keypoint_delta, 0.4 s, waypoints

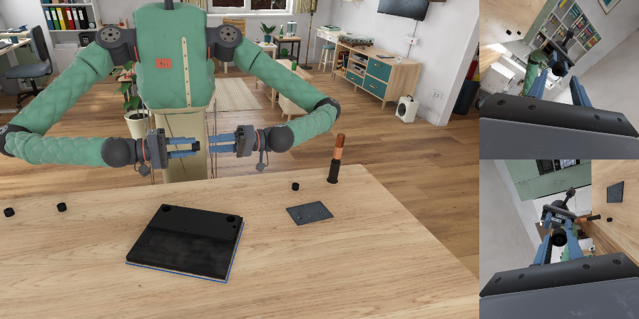R -136 431 796, 98 0 19, 0 100 -1, 28. L -75 429 808, -98 0 -20, 9 -87 -49, 44. Base. Camera 758, 1 51 86, 100 -1 0

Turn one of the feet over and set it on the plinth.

R500500500499528499499472500 L471501496500501501500500501 B500500500
